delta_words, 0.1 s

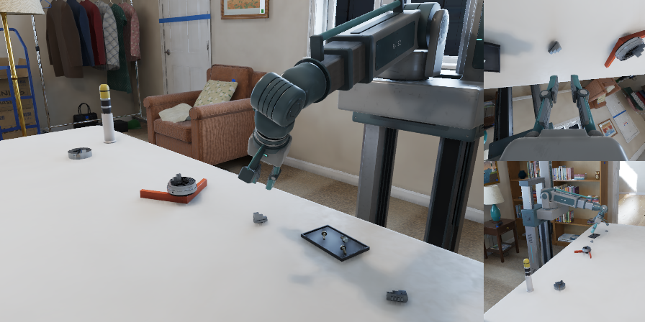R 46 296 787, -6 83 55, -89 -30 34, 22. Base. Camera 405, 0 31 95, 100 0 0

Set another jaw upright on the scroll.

R left 1 up 1 away 2 tipnear 8 cw 9 tipleft 2
